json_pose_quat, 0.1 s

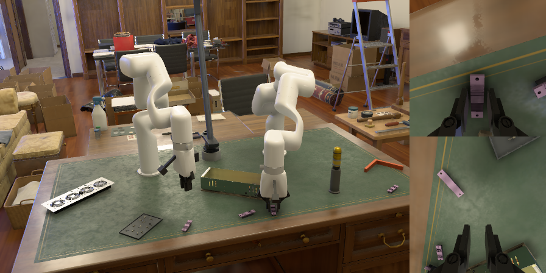R 526 -230 151, 0 1 -100, -95 -32 0, 20. L 595 98 33, 0 0 -100, -32 -95 0, 26. Camera 1867 -446 856, -91 20 -36, 24 97 -5
{"right": {"position": [0.526, -0.230, 0.151], "rotation": [0.003, -0.812, 0.583, 0.000], "gripper": 0.020}, "left": {"position": [0.595, 0.098, 0.033], "rotation": [0.001, 0.987, -0.160, 0.002], "gripper": 0.026}}

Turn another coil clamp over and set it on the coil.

{"left": {"position": [0.595, 0.098, 0.032], "rotation": [0.000, 0.987, -0.160, 0.001], "gripper": 0.000}}
